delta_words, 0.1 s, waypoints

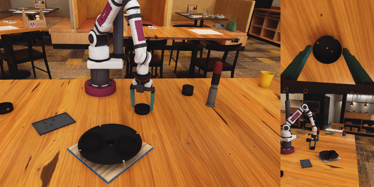R 31 491 873, 4 99 11, 95 -1 -31, 80. Camera 519, 2 44 90, 100 -4 0

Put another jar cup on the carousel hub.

R down 8 tipaway 0 close 40
